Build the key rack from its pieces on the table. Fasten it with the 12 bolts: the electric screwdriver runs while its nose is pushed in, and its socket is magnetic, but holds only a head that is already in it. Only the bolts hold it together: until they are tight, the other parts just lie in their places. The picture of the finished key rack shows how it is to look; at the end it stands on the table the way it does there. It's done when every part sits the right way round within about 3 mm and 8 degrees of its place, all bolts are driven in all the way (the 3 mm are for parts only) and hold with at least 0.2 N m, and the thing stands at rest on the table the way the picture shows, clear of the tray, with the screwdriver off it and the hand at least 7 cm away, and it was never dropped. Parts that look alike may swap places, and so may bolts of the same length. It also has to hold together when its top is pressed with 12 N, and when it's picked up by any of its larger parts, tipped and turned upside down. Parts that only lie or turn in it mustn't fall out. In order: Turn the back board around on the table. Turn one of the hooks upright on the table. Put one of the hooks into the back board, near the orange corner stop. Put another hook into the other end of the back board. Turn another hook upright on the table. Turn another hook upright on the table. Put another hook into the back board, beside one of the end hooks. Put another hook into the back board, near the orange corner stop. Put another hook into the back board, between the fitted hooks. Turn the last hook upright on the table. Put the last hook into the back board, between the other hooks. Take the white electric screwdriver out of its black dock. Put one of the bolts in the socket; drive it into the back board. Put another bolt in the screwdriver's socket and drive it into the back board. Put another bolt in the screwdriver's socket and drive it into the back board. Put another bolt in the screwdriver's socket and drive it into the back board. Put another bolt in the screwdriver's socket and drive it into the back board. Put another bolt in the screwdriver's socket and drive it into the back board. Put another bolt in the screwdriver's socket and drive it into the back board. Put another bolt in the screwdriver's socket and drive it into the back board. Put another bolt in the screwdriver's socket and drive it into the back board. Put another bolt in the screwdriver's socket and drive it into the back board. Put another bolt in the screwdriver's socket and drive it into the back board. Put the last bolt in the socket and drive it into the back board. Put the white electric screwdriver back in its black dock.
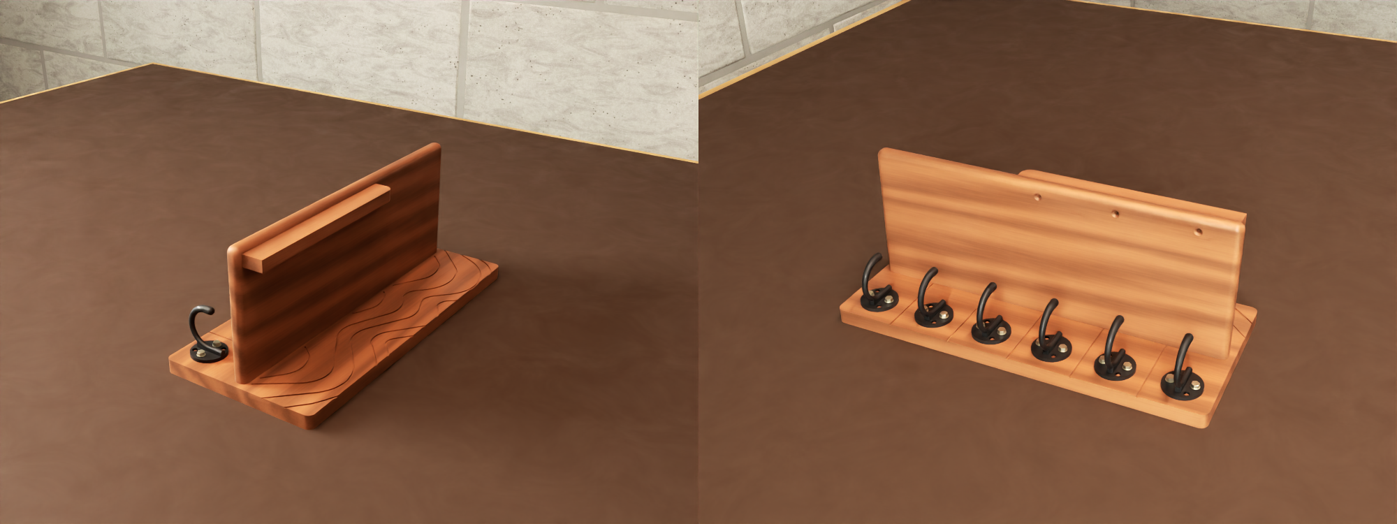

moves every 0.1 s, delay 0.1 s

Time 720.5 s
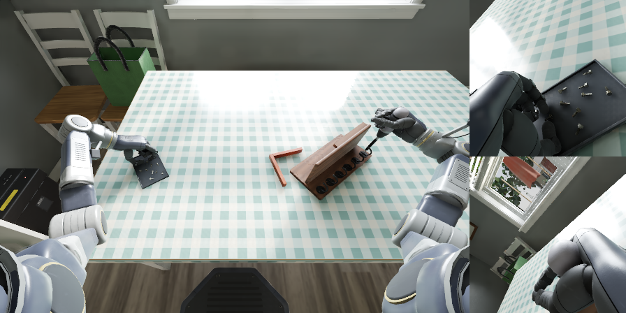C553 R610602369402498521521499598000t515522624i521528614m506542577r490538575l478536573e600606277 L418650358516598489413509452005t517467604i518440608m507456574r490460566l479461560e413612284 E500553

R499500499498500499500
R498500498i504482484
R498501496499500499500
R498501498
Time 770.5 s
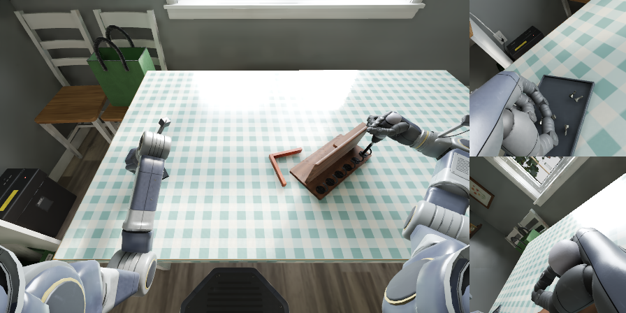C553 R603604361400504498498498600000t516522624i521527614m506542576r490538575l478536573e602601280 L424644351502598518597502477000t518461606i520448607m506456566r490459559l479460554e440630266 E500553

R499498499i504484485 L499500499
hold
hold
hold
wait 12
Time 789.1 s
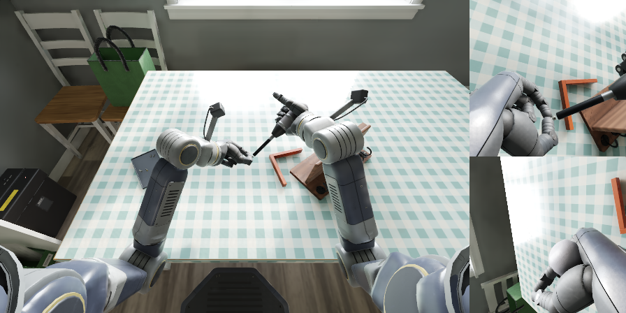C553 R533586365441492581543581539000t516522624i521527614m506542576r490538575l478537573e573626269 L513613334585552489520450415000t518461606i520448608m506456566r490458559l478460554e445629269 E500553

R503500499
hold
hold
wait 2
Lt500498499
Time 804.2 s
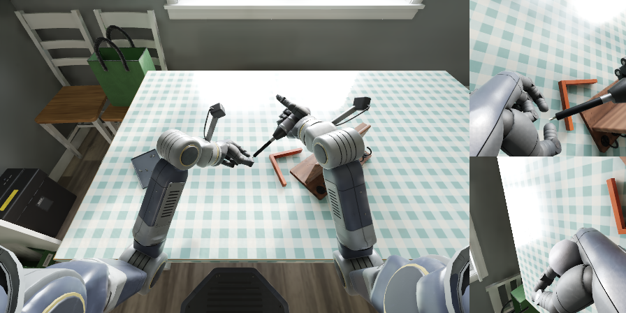C553 R534587365443491582542582539000t516522624i521527614m506542576r490538575l478537573e571628266 L513613334585552490520451415008t517469606i518436608m507456575r490458565l478460559e445629268 E500553

R508491505 L488510493l501501501
R514490500500499499500 L477513493501503503500r500501501
R519490492500498498500e510499496 L467513496502506507500t500498500i500502500
R526491489502495496500 L458512500503509510500t500499500i500501500m500500499
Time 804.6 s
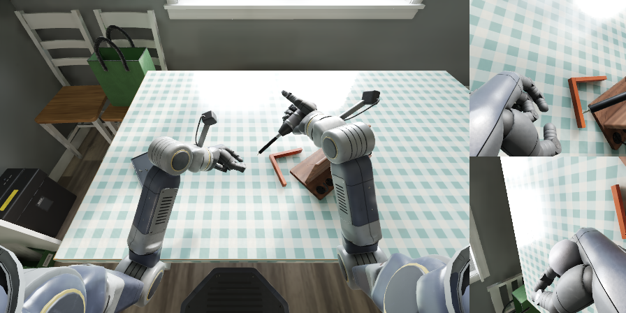C553 R539584365442491581542582539000t516522624i521527614m506542576r490538575l478537573e573626268 L505618332583554488519452414008t517469606i518436608m507456575r490460566l479461560e444631263 E500553

R531492491503492494500 L453510504504511512500t500497499i500503499m500500497r500500498l500500498
R532493494505490493500e515499490 L451509507505511513500r500500497l500500497
R530493497506488492500 L451509509506512513500m500500497r500500497
R528494497507487491500 L452510509507512513500t500498500i500501500m500500497r500500497l501500497
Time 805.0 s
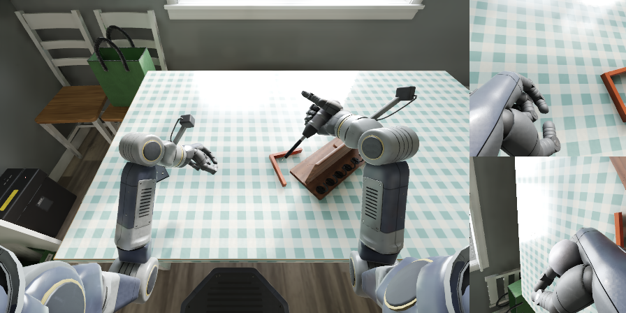C553 R550582362434491574544576548000t516522624i521527614m506542576r490538575l478537573e578626263 L487622334572567481514460409004t517467605i518439607m507456572r490460564l479461558e442631263 E500553

R527494497508487490500 L453511509507512512500i500501500m500500497r500500497
R527494496509486491500 L454511509508513512500i500501500m500500497l500499498
R527494495509486491500 L454510508509513512500t500499500i500502500m500500497r500499498
R526498494510485492500 L455509509509512512500t500502501i500499501m500502504r500500502l500500502
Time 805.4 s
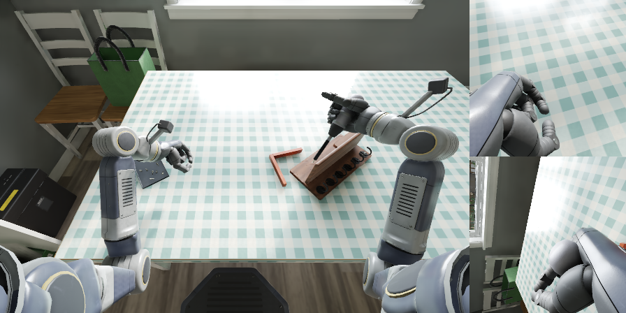C553 R563579360418493556541561568000t516522624i521527614m506542576r490538575l478537573e584624260 L464628338552583478501473404001t517465605i518441607m507456568r490460561l479461555e437630265 E500553

R526500492511485492500 L455510510510512512500t500502501i500499501l500500502
R528502492511485492500 L455511510510513511500
R528503493512485493500e517490502 L455512510511512510500m500499503r500500502l500500502
R529504493513484494500 L453513510512512510500r500500502
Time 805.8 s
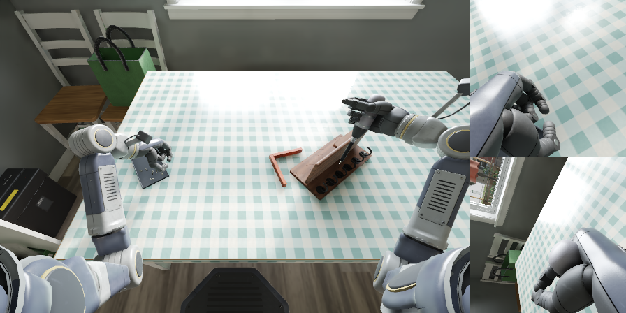C553 R575580357407495535530544585000t516522624i521527614m506542576r490538575l478537573e589622260 L443633343533593482486487402002t517466606i518440608m507458572r490460563l479461557e433629266 E500553

R530505492513484494500 L452515509512512509500r500500502l500500502
R531505492514484495500 L458517507510511508500r500500502l500500502e489498496
R532507493514484495500 L466518505509509506500
R532510496514484496500 L479518503506505504500
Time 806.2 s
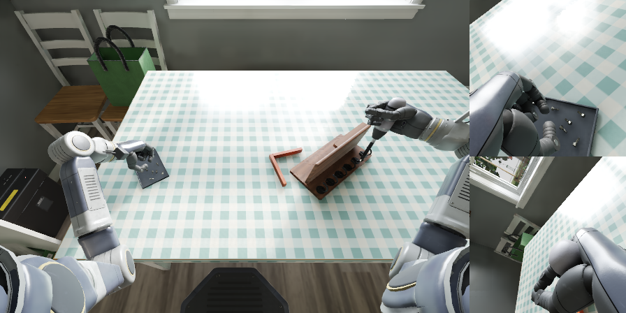C553 R587583354401497514513527596000t516522624i521527614m506542576r490538575l478537573e597616263 L425640348521598492472498404003t517467606i518440608m507457574r490460565l479461559e428628266 E500553

R530513498514484497500 L492518500
R521515505512486498500 L499512499
R510516512510490499500i504484485
R500519512506494499500
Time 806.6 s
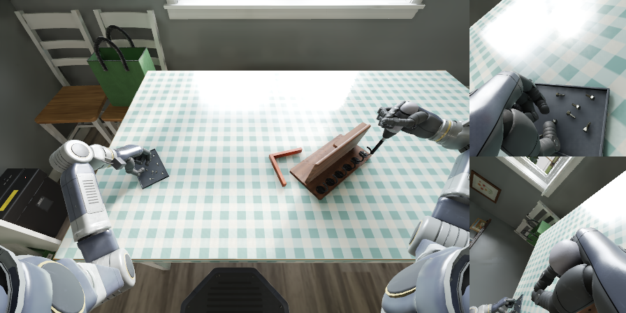C553 R600588353400499491491506599000t516522624i521527614m506542576r490538574l478537573e604604273 L420647349517598496467502405003t517467606i518440608m507457574r490460566l479461560e428629263 E500553

R495521505 L499500498
R495521500 L499500498
R497519499
R499512499
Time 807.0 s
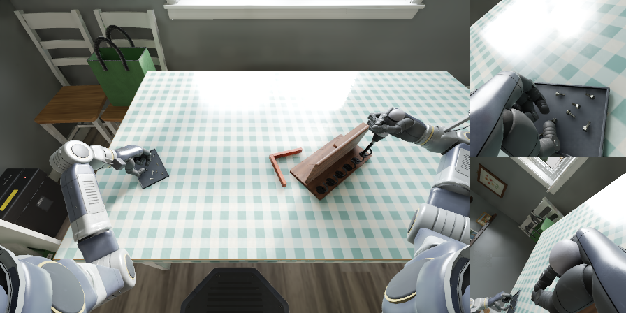C553 R600597356401500486486501599000t516522624i521527614m506542576r490538574l478537573e604601278 L420647348517598496468502405003t517467606i518440608m507457574r490460566l479461560e429629263 E500553

R499504499
hold
R499498499501500499500
hold
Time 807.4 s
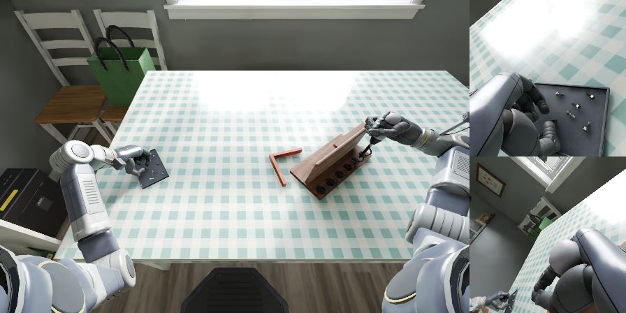C553 R599601356401500486486501599000t516522624i521527614m506542576r490538574l478537573e603601279 L420647348517598496468502405003t517467606i518440608m507457574r490460566l479461560e429629263 E500553

R499498499
hold
hold
hold
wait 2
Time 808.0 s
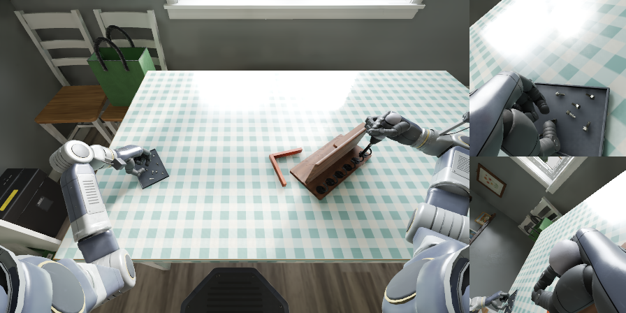C553 R599601356401500486486500599000t516522624i521527614m506542576r490538574l478537573e603601279 L420647348517598496468502405003t517467606i518440608m507457574r490460566l479461560e429629263 E500553

hold
hold
hold
hold
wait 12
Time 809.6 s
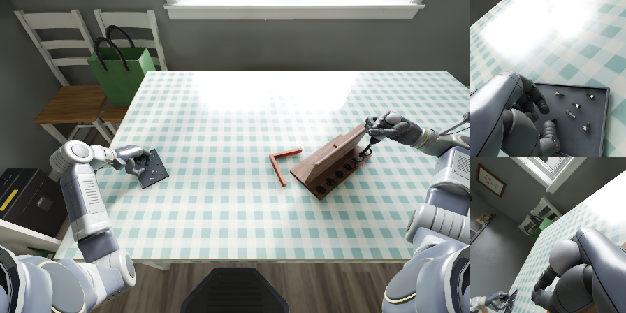C553 R599601356401500486486500599000t516522624i521527614m506542576r490538574l478537573e603601279 L420647348517598496468502405003t517467606i518440608m507457574r490460566l479461560e429629263 E500553

hold
hold
hold
hold
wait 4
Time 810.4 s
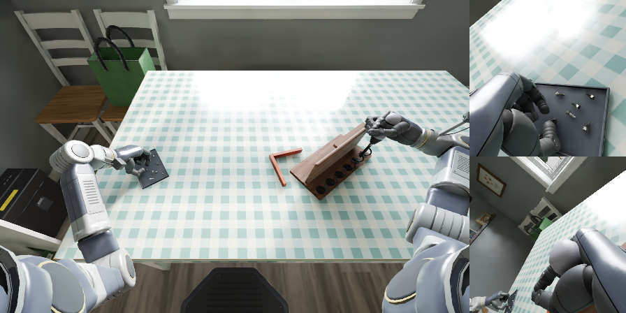C553 R599601356401500486486500599000t516522624i521527614m506542576r490538574l478537573e603601279 L420647348517598496468502405003t517467606i518440608m507457574r490460566l479461560e429629263 E500553

hold
hold
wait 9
R497501498 L499502499
R496503498 L499504498500498500500
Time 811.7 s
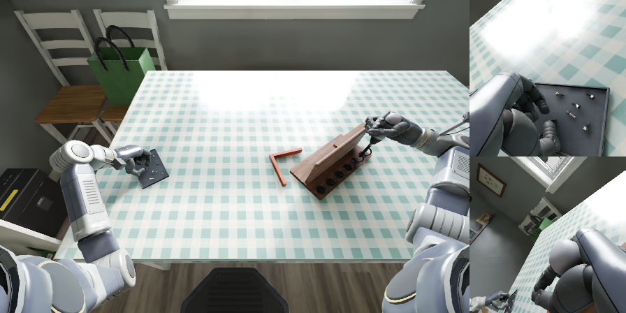C553 R599601356401500486486500599000t516522624i521527614m506542576r490538574l478537573e603601279 L420647348517598496468502405003t517467606i518440608m507457574r490460566l479461560e429629263 E500553

R497503498 L499505498
R499501498i504484485 L499504499
R498501500 L499504499
R497501502 L499503499
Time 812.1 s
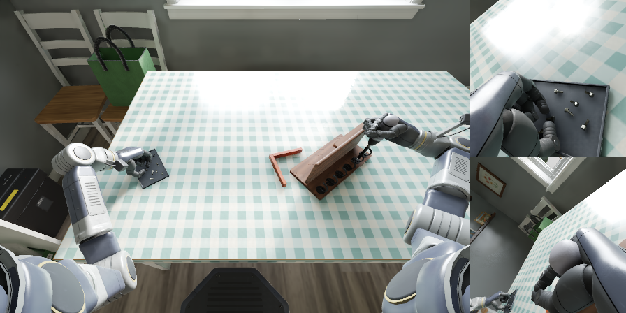C553 R599603356401500486486500599000t516522624i521527614m506542576r490538574l478537573e603602279 L420649348517598496469502405003t517467606i518440608m507457574r490460566l479461560e430629262 E500553

R498499503 L499502499
R499498501500500499500
R500498498
R501498495
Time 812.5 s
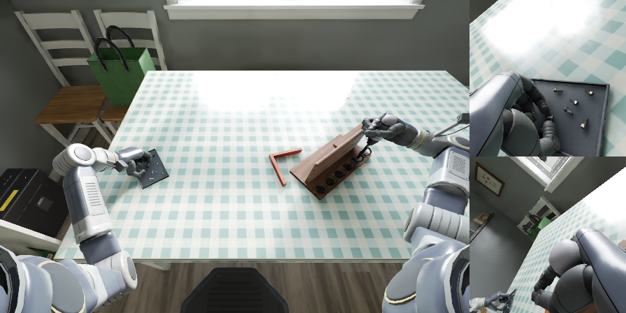C553 R598603357401500486486501599000t516522624i521527614m506542576r490538574l478537573e603601280 L419649348517599497469502405003t518466606i518440608m507457574r490460566l479461560e430629262 E500553

R502498496
R501498499 Lt500500501
R499498502
R497498503
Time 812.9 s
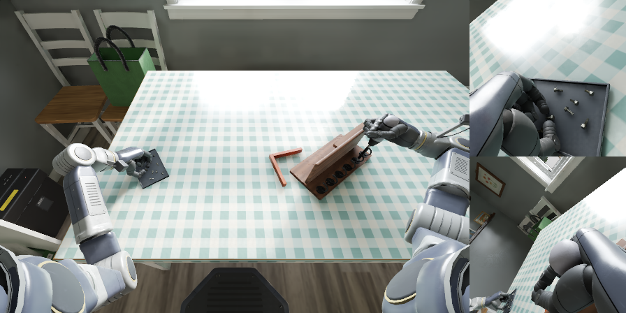C553 R599603356401500486486501599000t516522624i521527614m506542576r490538574l478537573e603601279 L419649348517599496469502405003t518466606i518440608m507457574r490460566l479461560e430629262 E500553

R496498502
R496498499
R498498496
R500499494
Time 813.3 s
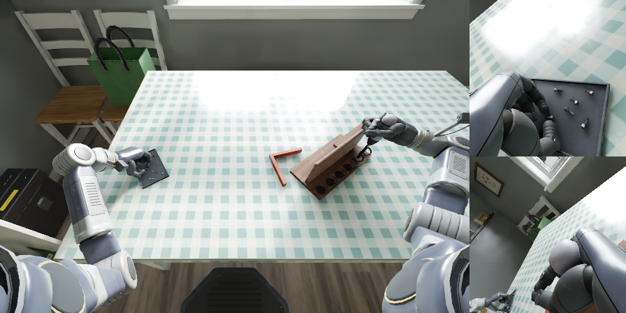C553 R598603357401500486486501599000t516522624i521527614m506542576r490538574l478537573e603602280 L419649348517599496469502405003t518466606i518440608m507457574r490460566l479461560e430629262 E500553

R500499497501499499500 Lt499501501
R499499500
hold
R499499500
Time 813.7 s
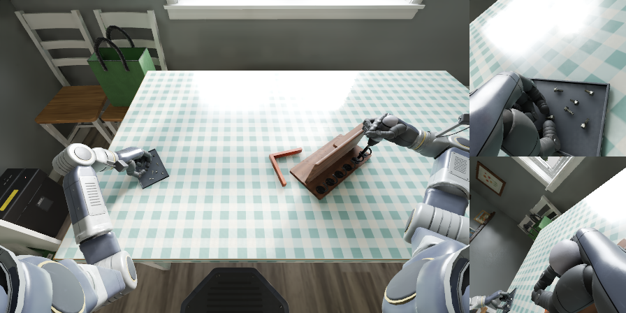C553 R599603356401500485485500599000t516522624i521527614m506542576r490538574l478537573e603601280 L419649348517599496469502405003t518466606i518440608m507457574r490460566l479461560e430629262 E500553

hold
hold
hold
Lt499501502
hold
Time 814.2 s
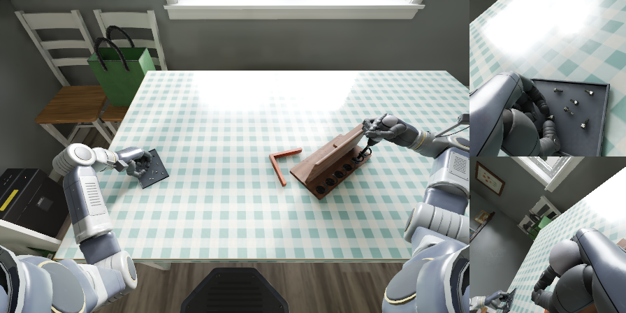C553 R599603356401500485485501599000t516522624i521527614m506542576r490538574l478537573e603601280 L419649348517599496469502405003t518466606i518440608m507457574r490460566l479461560e430629262 E500553

hold
hold
hold
hold
hold
hold
hold
Lt499502501
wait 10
R499499499
R499500499
